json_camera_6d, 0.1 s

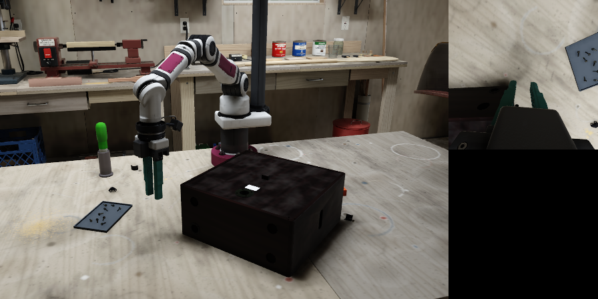R -170 103 972, -1 96 30, -72 -21 66, 25. Camera 553, 0 -94 -34
{"arm": {"position": [-0.170, 0.103, 0.972], "rotation": [-0.697, 0.205, -0.687, -0.717, -0.213, 0.664], "gripper": 0.025}}

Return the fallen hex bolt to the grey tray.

{"arm": {"position": [-0.127, 0.091, 0.940], "rotation": [-0.702, 0.162, -0.693, -0.711, -0.197, 0.674], "gripper": 0.029}}
